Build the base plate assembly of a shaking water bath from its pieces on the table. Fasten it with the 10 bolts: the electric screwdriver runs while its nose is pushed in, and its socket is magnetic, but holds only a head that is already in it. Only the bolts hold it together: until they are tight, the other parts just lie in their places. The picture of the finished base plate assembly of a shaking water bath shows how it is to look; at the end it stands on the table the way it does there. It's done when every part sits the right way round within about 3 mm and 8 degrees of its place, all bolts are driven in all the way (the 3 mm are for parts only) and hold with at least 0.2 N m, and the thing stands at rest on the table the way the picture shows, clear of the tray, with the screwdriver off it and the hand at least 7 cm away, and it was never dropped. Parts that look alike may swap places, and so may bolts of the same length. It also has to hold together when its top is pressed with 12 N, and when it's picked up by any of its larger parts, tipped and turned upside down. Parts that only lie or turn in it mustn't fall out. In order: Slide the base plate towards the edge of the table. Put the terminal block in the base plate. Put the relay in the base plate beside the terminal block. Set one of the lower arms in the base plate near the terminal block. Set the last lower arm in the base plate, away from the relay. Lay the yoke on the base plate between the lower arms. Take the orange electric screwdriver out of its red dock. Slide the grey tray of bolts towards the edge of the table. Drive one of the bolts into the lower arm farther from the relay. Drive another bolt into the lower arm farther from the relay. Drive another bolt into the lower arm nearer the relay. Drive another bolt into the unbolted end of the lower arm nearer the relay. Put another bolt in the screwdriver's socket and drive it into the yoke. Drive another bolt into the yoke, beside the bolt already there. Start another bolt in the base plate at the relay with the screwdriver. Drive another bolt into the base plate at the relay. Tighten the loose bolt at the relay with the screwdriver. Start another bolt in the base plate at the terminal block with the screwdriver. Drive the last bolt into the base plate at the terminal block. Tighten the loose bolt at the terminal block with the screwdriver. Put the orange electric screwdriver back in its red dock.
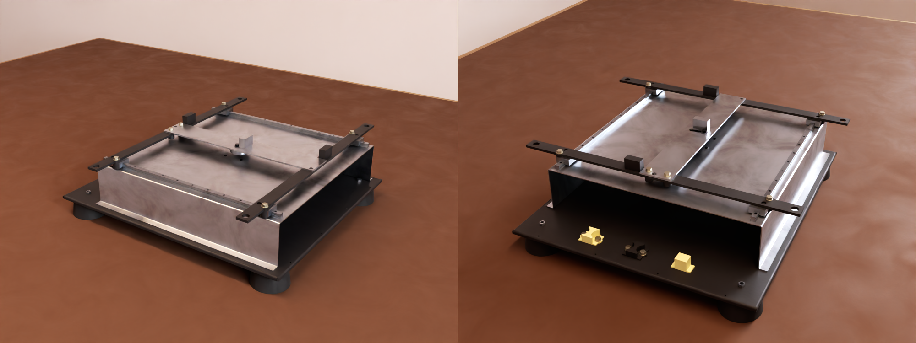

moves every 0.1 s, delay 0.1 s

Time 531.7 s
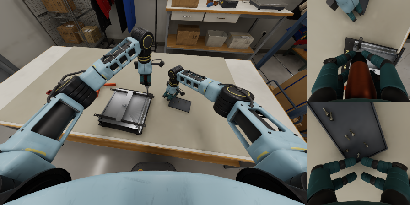C556 R532653362500600500425500434008t519488609i519512609m481512609r481488609e568577297 L490605352501600498499498400011t519514630i519487630m481496629r481505629e437569301 E500555

L500503499i510526485m510531476r498469476
Li510526485m510531476r498469476
L499503499i510526485m510531476r498469476
Li510526485m510531476r498469476
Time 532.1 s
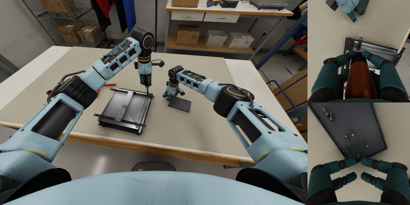C556 R532653362500600500425500434008t519488609i519512609m481512609r481488609e568577297 L491605352501600498499498400011t519514630i519487630m481496629r481505629e437569301 E500555

Li510526485m510531476r498469476
Li510526485m510531476r498469476
L499503498i510526485m510531476r498468476
Li510526485m510531476r498468476
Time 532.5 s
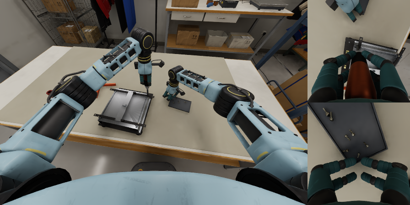C556 R532653362500600500425500434008t519488609i519512609m481512609r481488609e568577297 L490606352501600498499498400011t519514630i519487630m481496629r481505629e437569301 E500555

L499504499i510526485m510531476r498468476
Li510526485m510531476r498468476
Li510526485m510531476r498468475
Li510526485m510530476r498468475
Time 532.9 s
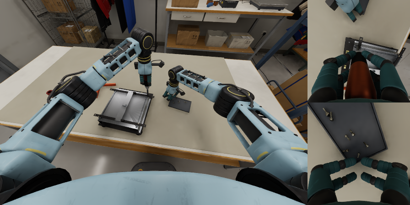C556 R532653362500600500425500434008t519488609i519512609m481512609r481488609e568577297 L490606352501600498499498400011t519514630i519487630m481496629r481505629e437569301 E500555

Li510526485m510530476r498468475
Li510526485m510530476r498468475
Li510526485m510530476r498468475
Li510526485m510530476r498468475
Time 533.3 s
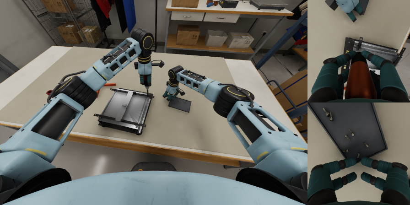C556 R532653362500600500425500434008t519488609i519512609m481512609r481488609e568577297 L490606352501600498499498400011t519514630i519487630m481496628r481505629e437569301 E500555

L499504499i510526485m510530477r498468475
Li510526485m510530477r498468475
Li510526485m510530477r498468475
Li510526485m510530477r499468475
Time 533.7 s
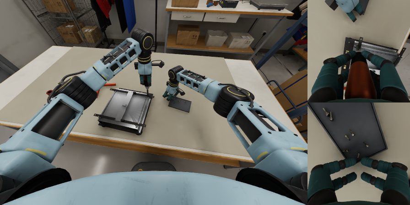C556 R532653362500600500425500434008t519488609i519512609m481512609r481488609e568577297 L490606352501600498499498400011t519514630i519487630m481496629r481505629e437570301 E500555

Li510526485m510530477r499468475
Li510526485m510530477r499468475
Lt499482490i500530482m500528481r500471480
hold
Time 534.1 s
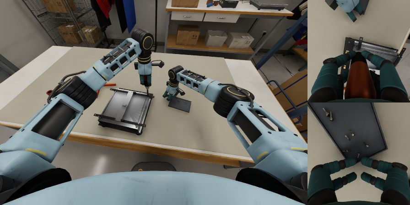C556 R532653362500600500425500434008t519488609i519512609m481512609r481488609e568577297 L490606352502600498499498400011t519513630i519486630m481496629r481505629e437570301 E500555

hold
L500504498t498482491
hold
hold
L499503499
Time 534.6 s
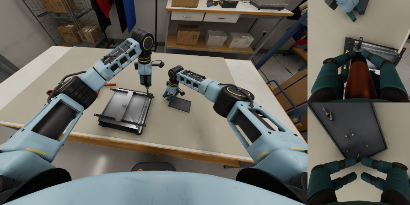C556 R532653362500600500425500434008t519488609i519512609m481512609r481488609e568577297 L491606352501600498499498400010t520512629i519486630m481496629r481505629e437570301 E500555

hold
hold
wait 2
Le527534490
hold
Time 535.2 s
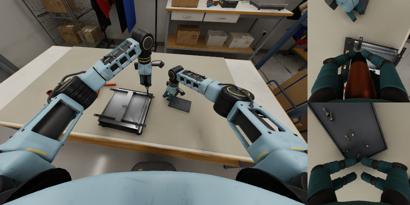C556 R532653362500600500425500434008t519488609i519512609m481512609r481488609e568577297 L490606352501600498498498400010t520513629i519486630m481496629r481506629e437570301 E500555

hold
L500504498
hold
hold
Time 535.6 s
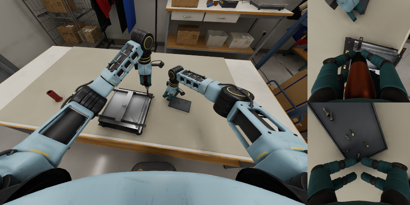C556 R532653362500600500425500434008t519488609i519512609m481512609r481488609e568577297 L490607352501600498499498400010t521512629i519486630m481496629r481506630e443578298 E500555

hold
hold
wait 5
R500501499 L500501499
R499504500500501500500 L500498499e498494502
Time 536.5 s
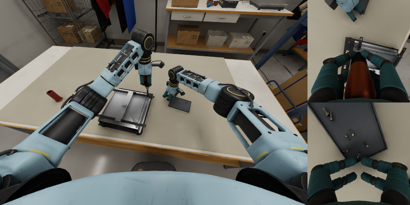C556 R532653362500600500425500434008t519488609i519512609m481512609r481488609e568577297 L490606352501600498499498400010t521512629i519486630m481496629r481506630e443578298 E500555

R500508500501502501500 L500492499e496488503
R500511499501503501500 L500486498e494483505
R501511499 L499477497e493480506
R501509498501502500500 L496469494e490478506
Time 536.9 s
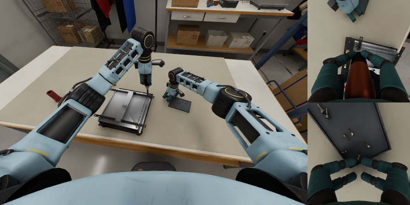C556 R532657362499600500423499436008t519488609i519512609m481512609r481488609e567578296 L491604352501600498499498400010t521512629i519486630m481496629r481506630e442576299 E500555

R501506498 L489468489e483481504
R501505498 L481472484e472483501
L470480475e457488497
Ri500501501 L462487469e446491492
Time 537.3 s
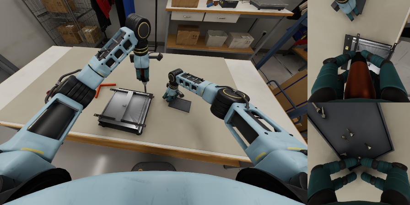C556 R532658362499600501423500437006t519489608i519511608m481512609r481488609e565579297 L486594349501600499499499400010t521512629i519486630m481496629r481506630e436569301 E500555

L457493465e440491487
Rt500499502i500502502 L455495464e439486482
L456495463e441480477
L458495464e445475474
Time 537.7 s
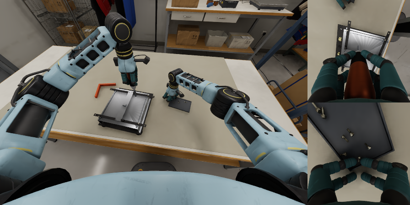C556 R533658362499600500423500437006t519489608i519511608m481512609r481488609e566579297 L472591337501600499499499400010t521512629i519486630m481496629r481506630e416565297 E500555

Rt500498503i500502503 L461495467e452475472
Re498502500 L467496473e461478474
L477496481
Rt500498503i500503503 L486498487e484490487
